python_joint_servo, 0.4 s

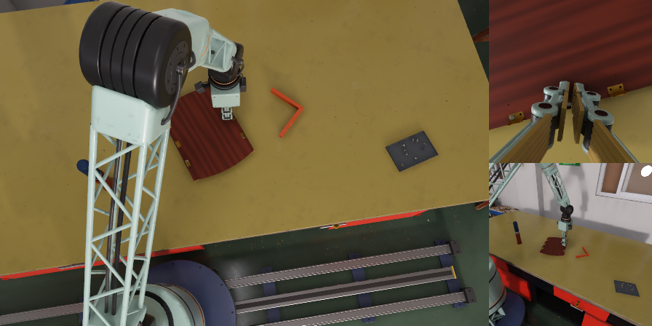R joints 27 39 112 2 30 65, 659 -316 43, 0 2 -100, 100 -7 -1, 6. Torso joints 25. Base. Camera 107 -308 1235, 30 -3 -95, -14 -99 -1
arm.servo_j([0.475, 0.677, 1.961, 0.037, 0.517, 1.138])
arm.gripper.move(0.006)
torso.move(0.025)
base.move(0.000, 0.000, 0.000)

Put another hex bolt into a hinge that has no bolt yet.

arm.servo_j([0.476, 0.684, 1.962, 0.043, 0.510, 1.130])
arm.gripper.move(0.000)
